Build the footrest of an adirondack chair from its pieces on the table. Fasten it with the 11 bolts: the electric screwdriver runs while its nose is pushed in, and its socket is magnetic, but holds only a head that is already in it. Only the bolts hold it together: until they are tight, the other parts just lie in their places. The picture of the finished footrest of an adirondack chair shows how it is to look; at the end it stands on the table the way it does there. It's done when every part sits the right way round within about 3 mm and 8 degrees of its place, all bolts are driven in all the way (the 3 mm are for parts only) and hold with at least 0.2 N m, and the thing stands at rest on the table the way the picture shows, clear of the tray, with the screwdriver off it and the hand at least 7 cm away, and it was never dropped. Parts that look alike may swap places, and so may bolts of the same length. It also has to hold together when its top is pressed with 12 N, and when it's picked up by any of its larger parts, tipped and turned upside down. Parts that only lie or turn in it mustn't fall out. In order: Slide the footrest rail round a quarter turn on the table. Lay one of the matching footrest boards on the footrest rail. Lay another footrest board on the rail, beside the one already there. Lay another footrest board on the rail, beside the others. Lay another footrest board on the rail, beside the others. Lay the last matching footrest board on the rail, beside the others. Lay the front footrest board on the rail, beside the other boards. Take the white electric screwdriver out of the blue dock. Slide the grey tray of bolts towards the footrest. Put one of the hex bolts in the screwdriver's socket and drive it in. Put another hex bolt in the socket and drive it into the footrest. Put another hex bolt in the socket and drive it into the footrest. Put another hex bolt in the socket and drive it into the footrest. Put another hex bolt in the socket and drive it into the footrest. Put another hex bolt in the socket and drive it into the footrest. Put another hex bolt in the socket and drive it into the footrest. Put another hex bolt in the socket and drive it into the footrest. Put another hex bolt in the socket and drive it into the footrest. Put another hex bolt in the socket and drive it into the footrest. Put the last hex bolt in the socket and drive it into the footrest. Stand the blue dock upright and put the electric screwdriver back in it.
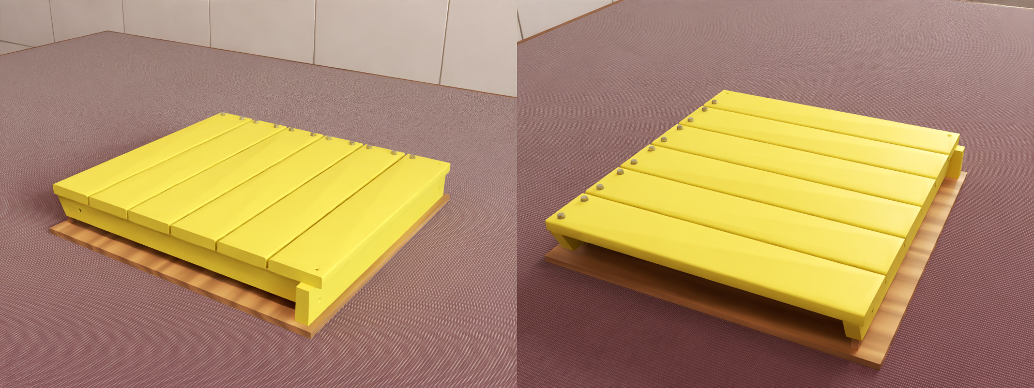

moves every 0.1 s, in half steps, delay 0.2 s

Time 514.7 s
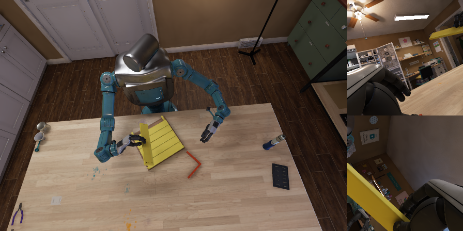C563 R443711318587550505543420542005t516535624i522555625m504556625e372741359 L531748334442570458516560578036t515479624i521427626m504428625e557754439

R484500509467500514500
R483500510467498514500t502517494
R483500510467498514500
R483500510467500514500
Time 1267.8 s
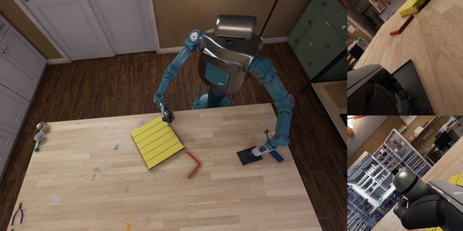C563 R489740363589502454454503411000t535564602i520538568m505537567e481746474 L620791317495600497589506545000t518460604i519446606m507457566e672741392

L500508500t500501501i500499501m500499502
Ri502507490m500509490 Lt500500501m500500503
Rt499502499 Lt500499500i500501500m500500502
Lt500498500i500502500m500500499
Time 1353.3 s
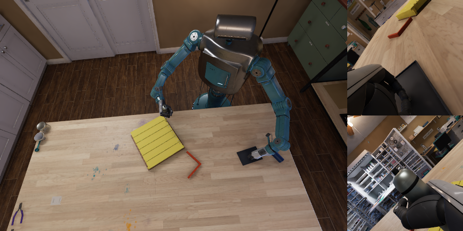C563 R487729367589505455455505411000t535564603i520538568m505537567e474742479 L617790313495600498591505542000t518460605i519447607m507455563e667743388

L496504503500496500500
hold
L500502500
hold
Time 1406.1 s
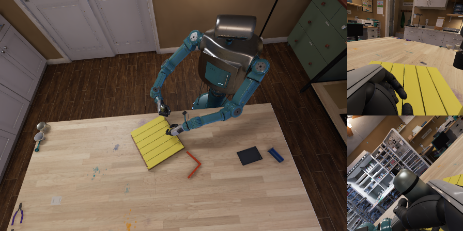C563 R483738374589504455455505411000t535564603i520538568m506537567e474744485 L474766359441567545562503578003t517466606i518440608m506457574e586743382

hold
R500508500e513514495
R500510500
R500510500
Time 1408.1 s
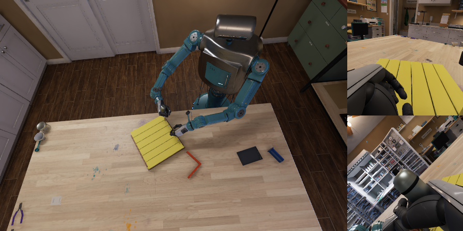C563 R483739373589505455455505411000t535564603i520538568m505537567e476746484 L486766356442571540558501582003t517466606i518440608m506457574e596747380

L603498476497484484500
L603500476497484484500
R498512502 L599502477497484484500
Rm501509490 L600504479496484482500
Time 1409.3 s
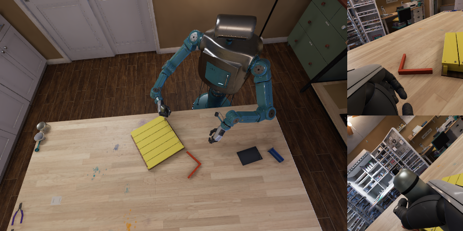C563 R483740373589505455455504411000t535564603i520538568m506537567e476746484 L551768340459590515524494597003t517466606i518440608m506457574e644746376

L601500475499484484500
R500512500i500508490 L599500477497484484500
L599502477496484482500e569450508
L601504475496482482500
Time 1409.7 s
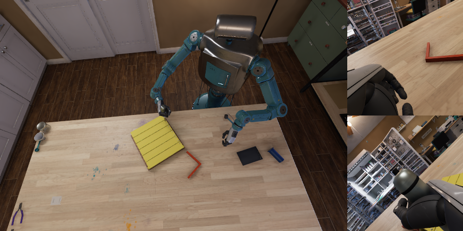C563 R483740373589505455455505411000t535564603i520538568m505537567e476746484 L573768335468594509511495599003t517466606i518440608m506457574e659739378

L605504474497482484500
L603502472497484484500
Ri501507490 L601500473496484482500
L598500471496482482500
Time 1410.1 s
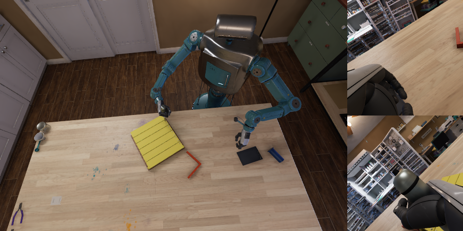C563 R483740373589505455455505411000t534564603i519538568m505537567e476746484 L595769330478598503499497600003t517466606i518440608m506457574e673726380

Rm501509490 L599502473496484482500
R498512502 L599504473497484484500
Ri501507490 L597504474497482484500
L589510475497484484500
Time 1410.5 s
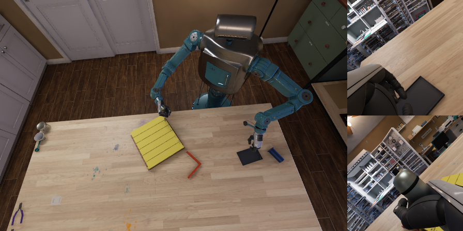C563 R483740374589505455455505411000t534564603i520538568m506537567e476746484 L616769324490599498487500599003t517466606i518440608m506457574e682718386

L577516480497488486500
L560520485498490488500
L543520491498492492500
R500512500i502507490 L523520495
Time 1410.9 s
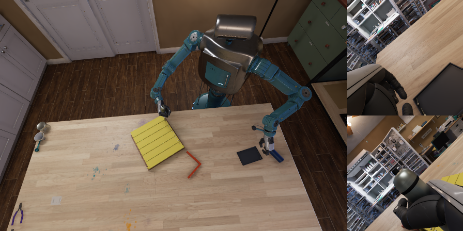C563 R483740374589505455455505411000t534564603i520538568m506537567e476746484 L634772319500600495477504597003t517466606i518440608m506457574e684722393

L510518500500498498500
L500512502
Rm499509490 L498506500
hold
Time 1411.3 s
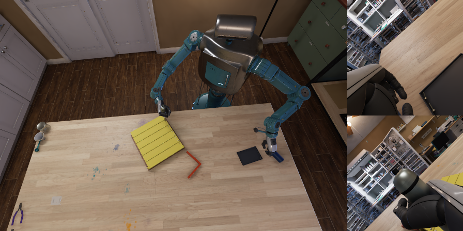C563 R483740374589505455455504411000t535564603i521538568m506537567e476746484 L636775319501600495475505597003t517466606i518440608m506457574e685724394

Ri501508490
R500512500
Rm500510491
Rt500502499i501508490
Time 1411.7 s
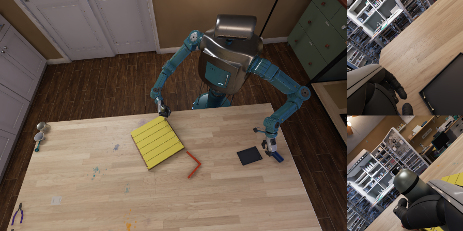C563 R483740374589505455455504411000t535564603i520537567m505537566e476746484 L636775319501600495475505597003t517466606i518440608m506457574e685724394

hold
hold
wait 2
Ri500508490
hold
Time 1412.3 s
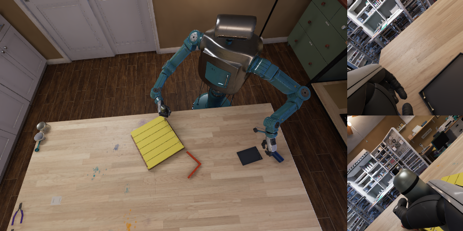C563 R483740374589505455455505411000t535564603i520538568m505537567e476746484 L636775319501600495475505597003t517466606i518440608m506457574e685724394

hold
hold
hold
hold
hold
Ri501508490
hold
hold
hold
hold
hold
Rm501509490
Ri502508490
hold
hold
Rm500509490
hold
hold
Ri501508490
Rm499509490
R500512500
Ri500508490
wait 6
Rm500509489
hold
hold
Ri501508490
hold
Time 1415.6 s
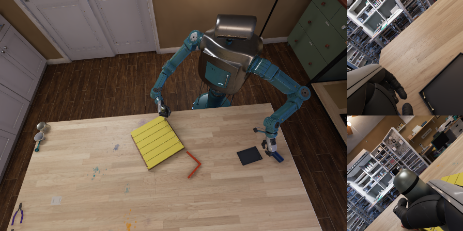C563 R483740374589505455455504411000t535564603i521538568m505537567e476746484 L636775319501600495475505597003t517466606i518440608m506457574e685724394

hold
hold
hold
hold
Ri502507490
hold
hold
Rm500509490
hold
Ri501508490
hold
hold
hold
Ri500508490
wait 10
Ri501508490
hold
Rm500510491
hold
hold
hold
hold
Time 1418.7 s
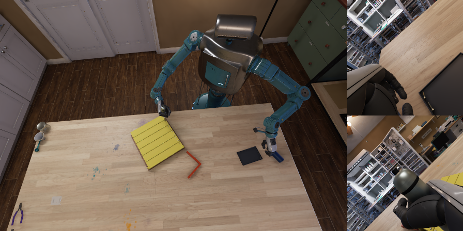C563 R483740374589505455455504411000t535564603i520538568m506537567e476746484 L636775319501600495475505597003t517466606i518440608m506457574e685724394

Ri502507490
Rm500509490
hold
hold
hold
Ri501508490
hold
Ri500508490
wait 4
Rm500509489
Lt501501501i500499500
L500504498t501503501i500498500
L497510496t500502500
L497522495500498498500
L494532491e493498485
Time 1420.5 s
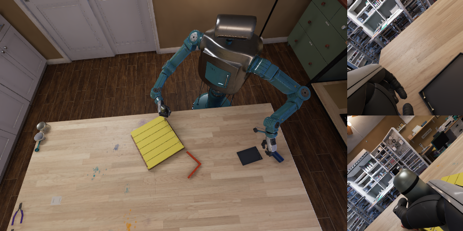C563 R483740374589505455455505411000t535564603i520538568m506537567e476746484 L636776319501600495475505597006t518468607i518438608m506457574e685724394

L494538489
L494540489500498500500
L494536491
L497528495
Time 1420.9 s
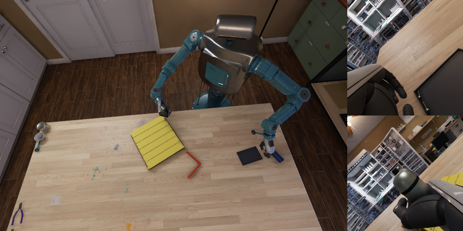C563 R483740374589505455455505411000t535564603i520538568m506537567e476746484 L635782317502600495474505597006t517468606i518438608m506457574e683724391

L500518498
Ri501507490 L500512498e500500498
hold
Rm500509490
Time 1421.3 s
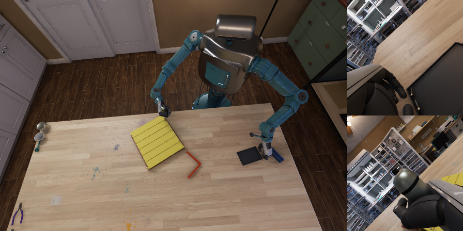C563 R483740374589505455455505411000t535564603i520538568m506537567e476746484 L635788316502600495474505596006t517468606i518438608m506457574e681726390

hold
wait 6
L498504500
L498506500
L498506500
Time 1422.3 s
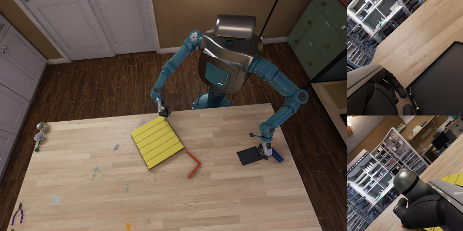C563 R483740374589505455455505411000t535564603i520538568m506537567e476746484 L635788316502600495474505596006t517468606i518438608m506457574e681726390

L500508500498500500500
L500508498
L500510498
L498510500
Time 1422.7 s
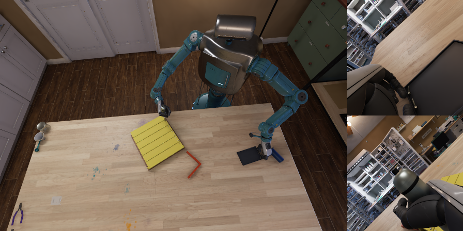C563 R483740374589505455455505411000t535564603i520538568m506537567e476746484 L635790316501600494474506596006t517468606i518438608m506457574e681727391

L500500500i499499500
hold
hold
hold
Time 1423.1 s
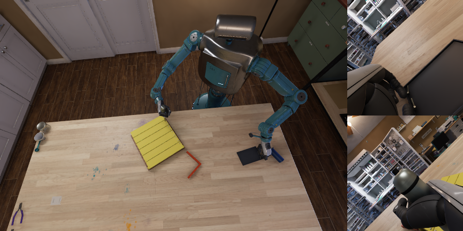C563 R483740374589505455455504411000t535564603i520538568m506537567e476746484 L635790316501600494474506596006t517468606i518438608m506457574e681727391

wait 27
Rm499510491
hold
hold
hold
Rm500509490
hold
hold
hold
hold
hold
hold
Rm501509490
hold
hold
hold
hold
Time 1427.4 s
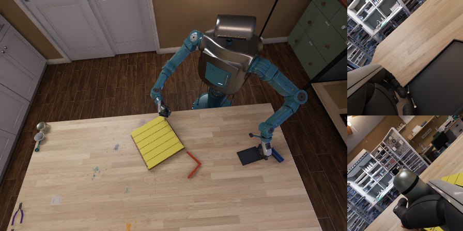C563 R483740374589505455455504411000t535564603i520538568m506537567e476746484 L635790316501600494474506596006t517468606i518437608m506457574e681727391

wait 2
Rm499509490
hold
L498500498502500500500
L494498499
Rm500509489 L491498498
L489498496
L489502496
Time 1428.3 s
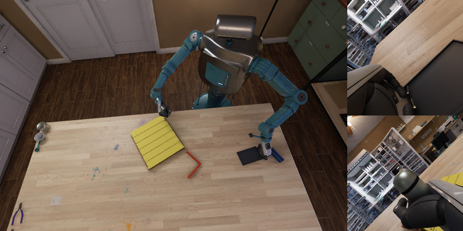C563 R483740374589505455455505411000t535564603i520538568m505537567e476746484 L634789316501600495474505596006t517468606i518437608m506457574e681727390

L489504496
L487504499
L485502497
L483504497
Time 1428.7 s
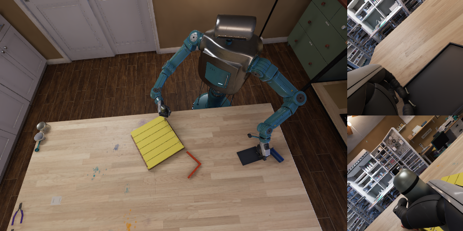C563 R483740374589505455455505411000t535564603i520538568m505537567e476746484 L632790316502600495474505596006t517468606i518437608m506457574e679728389

L484504499
L484502503
L486498503
Rm500509490 L488498500
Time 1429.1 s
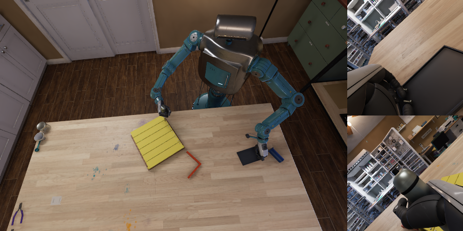C563 R483740374589505455455505411000t535564603i520538568m505537567e476746484 L628790316502600495474505596006t517468606i518437608m506457574e677730388

L494494501
L498488500
L498476498
L498470498500502500500
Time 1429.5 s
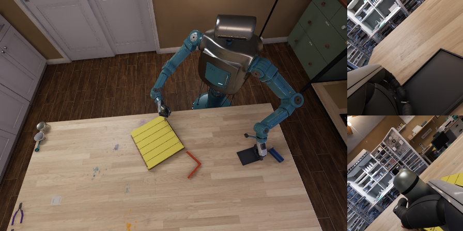C563 R483740374589505455455505411000t535564603i520538568m505537567e476746484 L627788316501600495474505596006t517468606i518437608m506457574e677730388

L498468500500510500500t501498499i501503499m500500499
L498472502502520500500t501497499m500500497
L503478504502528500500m500500497
L505484503500534500500t500498499i500502499m500500497e528464515
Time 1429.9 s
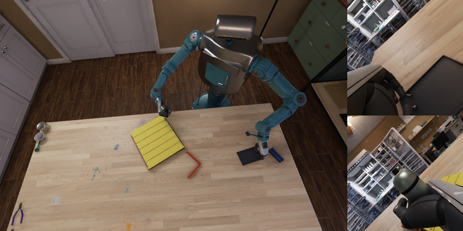C563 R483740374589505455455505411000t535564603i520538568m505537567e476746484 L627782316501600495483505598003t518466605i519440607m506457572e679725387

L507488503500536502500t500498500m500500497
L507488503500538500500m500500497
L507488503500536500500t500499500i500501500m500500497
L507488503500536500500t500502501i500499501m500500506
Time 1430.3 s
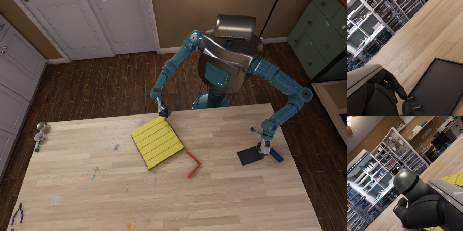C563 R483740374589505455455505411000t535564603i520538568m505537567e476746484 L628779317500600495506505600001t518464605i518441606m506457569e685720391

L507488503500536500500
L506488501500534500500
L506490501500528500500e510482508
L504492501500518500500
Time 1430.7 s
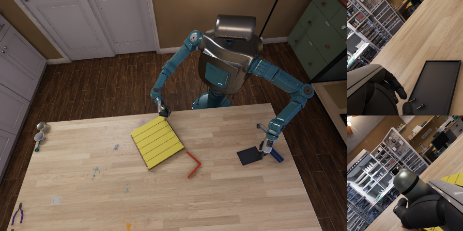C563 R483740374589505455455505411000t535564603i520538568m505537567e476746484 L629776318498600495532505595002t518466606i519440607m506457574e688718395

L502496500500508500500
hold
hold
hold
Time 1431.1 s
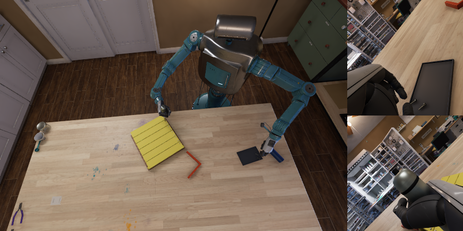C563 R483740374589505455455505411000t535564603i520538568m505537567e476746484 L630775318498600495539506592003t518466606i519440607m506457575e688717396

hold
hold
hold
hold
Rm501510490
hold
hold
hold
hold
Rm500509490
hold
Rm499509490
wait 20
Rm501509490
hold
hold
hold
hold
Rm500509490
hold
hold
Rm499509490
hold
hold
hold
hold
hold
hold
hold
hold
hold
hold
hold
hold
Rm500509490
hold
hold
hold
hold
hold
hold
Rm501509490 L497504496500504500500
L496506493500510500500
L497512486500518500500
L496516482502524500500
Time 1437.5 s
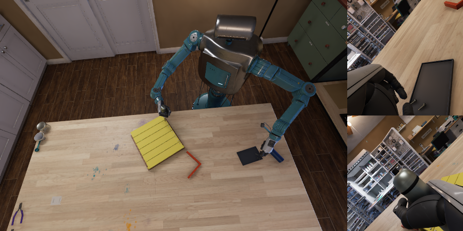C563 R483740374589505455455504411000t535564603i520538568m506537567e476746484 L630776317498600495542505590003t518466606i519440607m506457575e688716395

L494522481502530500500
Rm500509490 L494524479500536500500
L493524477500538500500
L493524475498534500500
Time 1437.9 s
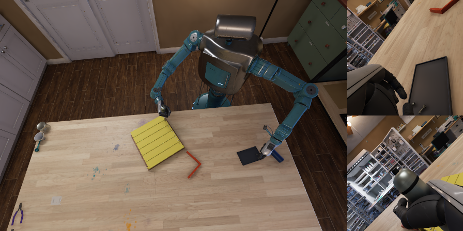C563 R483740374589505455455504411000t535564603i520538568m506537567e476746484 L629780313497600496561505579003t518466606i519440607m506457575e686711389

Rm499509490 L494522479498528500500
L495520487500522502500e471460457
L498518490500516502500
L502520491500510500500
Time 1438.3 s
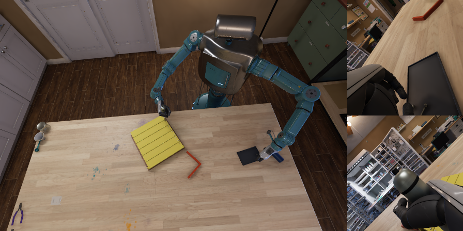C563 R483740374589505455455504411000t535564603i520538568m505537567e476746484 L628784309496600497576505565003t518466606i519440607m506457575e680704379

L500518492
L497518496
L496512499500500500500
hold
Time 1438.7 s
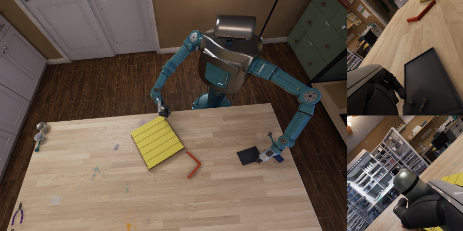C563 R483740374589505455455505411000t535564603i520538568m505537567e476746484 L628788308496600497579505561003t518466606i519440607m506457575e674697373

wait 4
Rm500509490
hold
hold
L500502500
L500506500
L500508500
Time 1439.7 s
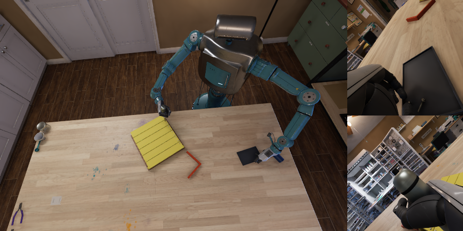C563 R483740374589505455455505411000t535564603i520538568m505537567e476746484 L628789308496600497579505561003t518466606i519440607m506457575e674698372

L500510500
Rm501509490 L500510500
L500510500
L500502498
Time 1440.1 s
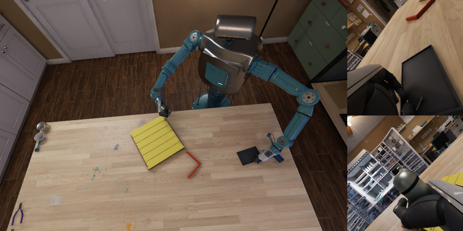C563 R483740374589505455455505411000t535564603i520538568m505537567e476746484 L628790308496600497579506562003t518466606i519440607m506457575e673698372

L500500500
Lt499501501
Rm500509490
hold
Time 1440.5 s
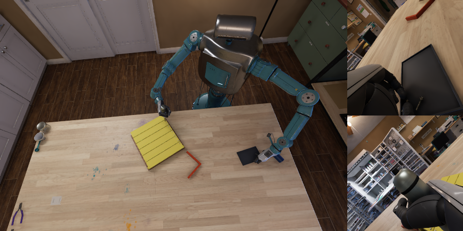C563 R483740373589505455455504411000t535564603i520538568m506537567e476746484 L628790308496600497579505562002t518466606i519440607m506457575e673698372

Rm499509490
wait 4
Lt500497501i500503501
Lt500498500i500501500m500500499
L500502500t500496498i500503498m500500497
Lt501496498i501504498
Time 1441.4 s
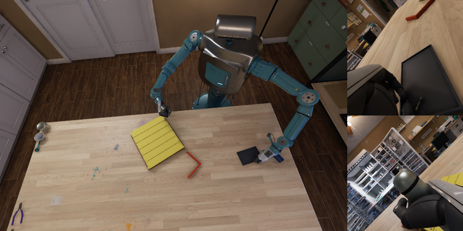C563 R483740374589505455455505411000t535564603i520538568m505537567e476746484 L628790308496600497579505562000t518464607i519442608m506457574e673698372

L500504500m500500497
Lm500500497
L498506500t500498499i500501500m500500497
L498508500t500497499i500502500m500500497
